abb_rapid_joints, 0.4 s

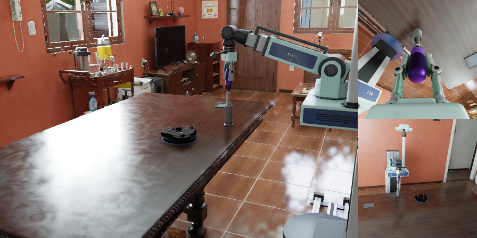R joints 3 107 29 30 0 -107 126, 547 -25 260, 0 -1 -100, 78 -63 1, 33. Torso joints 605. Base. Camera -27 1755 578, 42 -86 -28, -90 -43 -2
MoveAbsJ [2.9,107.1,29.2,29.8,0.1,-107.0,125.8], vmax, fine, tool0;
g_MoveTo 32.6;
Set_torso [605.0];
Set_base [0.0,0.0,0.0];

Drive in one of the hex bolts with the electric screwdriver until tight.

MoveAbsJ [-5.3,108.4,58.4,59.0,0.1,-108.4,133.8], vmax, fine, tool0;
g_MoveTo 0.0;
